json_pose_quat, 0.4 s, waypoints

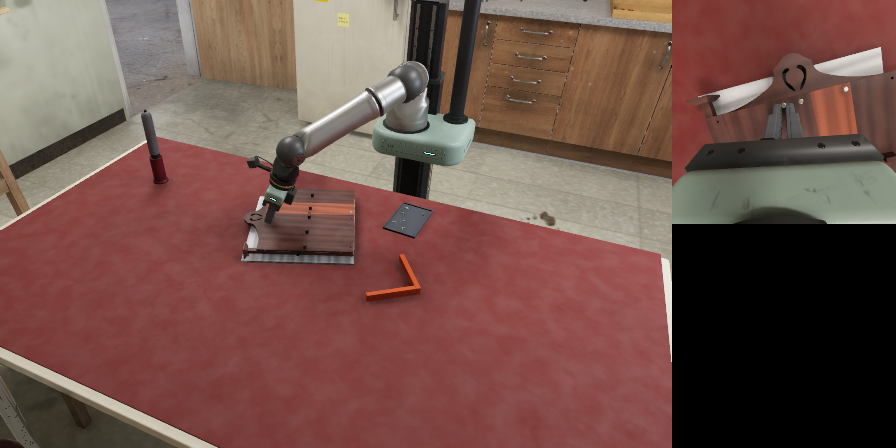R 697 -184 806, 6 -32 -95, -98 -20 1, 6. Base. Camera 1688 443 1616, -75 -32 -58, -40 92 0
{"arm": {"position": [0.697, -0.184, 0.806], "rotation": [0.107, 0.765, -0.622, 0.126], "gripper": 0.006}, "base": [0.000, 0.000, 0.000]}

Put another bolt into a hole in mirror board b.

{"arm": {"position": [0.697, -0.185, 0.806], "gripper": 0.020}}
